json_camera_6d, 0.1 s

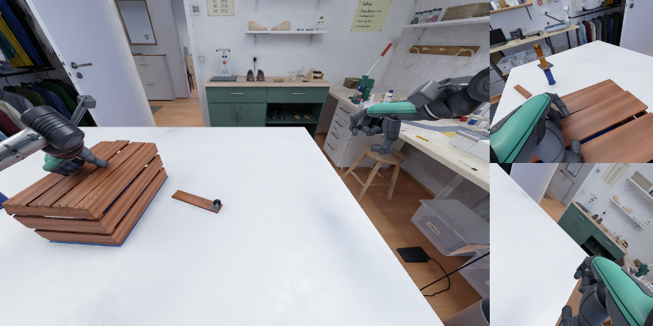R 305 -52 425, -5 70 71, -26 -70 67, 32, tips 15 14 108, 15 79 110, 6 44 74, -10 40 66, -21 39 59. L -453 10 486, 1 48 88, 100 6 -5, 27, tips 17 -18 107, 16 -76 108, 7 -45 63, -10 -43 56, -22 -42 50. Base. Head 0 23. Camera 1216, 0 -80 -59
{"right": {"position": [0.305, -0.052, 0.425], "rotation": [-0.965, 0.149, -0.215, -0.256, -0.697, 0.669], "gripper": 0.032, "thumb": [0.015, 0.014, 0.108], "index": [0.015, 0.079, 0.110], "middle": [0.006, 0.044, 0.074], "ring": [-0.010, 0.040, 0.066], "little": [-0.021, 0.039, 0.059]}, "left": {"position": [-0.453, 0.010, 0.486], "rotation": [0.076, -0.874, 0.479, 0.997, 0.060, -0.048], "gripper": 0.027, "thumb": [0.017, -0.018, 0.107], "index": [0.016, -0.076, 0.108], "middle": [0.007, -0.045, 0.063], "ring": [-0.010, -0.043, 0.056], "little": [-0.022, -0.042, 0.050]}, "base": [0.000, 0.000, 0.000], "head": [0.000, 0.400]}

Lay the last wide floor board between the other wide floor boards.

{"right": {"position": [0.305, -0.052, 0.426], "rotation": [-0.965, 0.149, -0.214, -0.256, -0.697, 0.669], "gripper": 0.032, "thumb": [0.015, 0.014, 0.108], "index": [0.015, 0.079, 0.109], "middle": [0.006, 0.044, 0.073], "ring": [-0.010, 0.040, 0.066], "little": [-0.022, 0.039, 0.059]}, "left": {"position": [-0.453, 0.009, 0.486], "rotation": [0.076, -0.874, 0.479, 0.997, 0.061, -0.046], "gripper": 0.013, "thumb": [0.016, -0.024, 0.105], "index": [0.017, -0.069, 0.105], "middle": [0.007, -0.045, 0.063], "ring": [-0.010, -0.043, 0.056], "little": [-0.022, -0.042, 0.050]}, "base": [0.000, 0.000, 0.000], "head": [0.001, 0.400]}
